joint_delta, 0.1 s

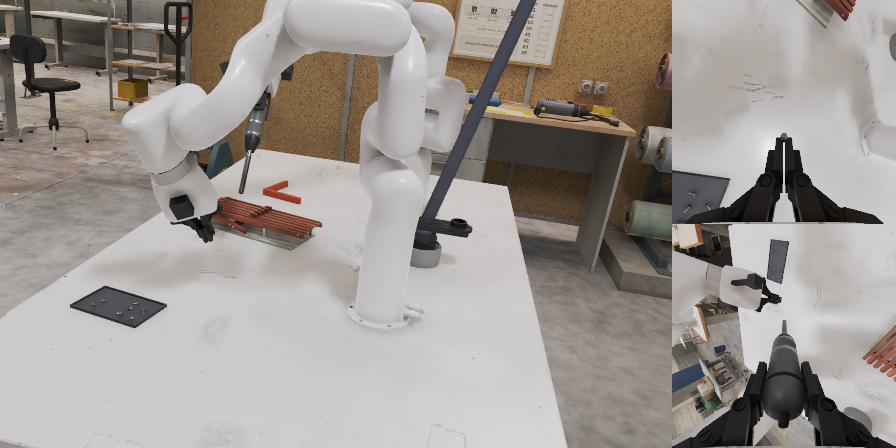R joints 54 -2 -10 110 40 51 19, 397 128 354, -6 65 -76, 7 -76 -65, 35. L joints -23 4 6 128 21 72 -102, 422 362 138, -25 -44 -86, -91 -19 37, 2. Camera -16 1429 593, 15 -93 -35, -97 -20 10

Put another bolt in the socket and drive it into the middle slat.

R500499500501503500498485 L508519511471482553446498
